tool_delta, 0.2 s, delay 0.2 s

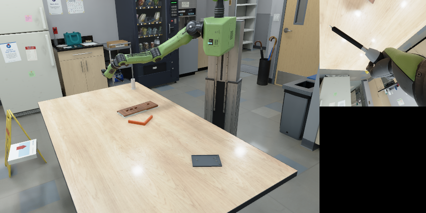R -442 487 1825, -64 14 75, -36 82 -45, 0, tips 35 64 102, 20 38 67, 5 37 67, -10 34 61. Base. Camera 778, -2 40 92, 100 4 0

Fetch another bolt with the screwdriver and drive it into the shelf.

R500541503489477513500t500501499i500506490m500509492r500510492 B500500500
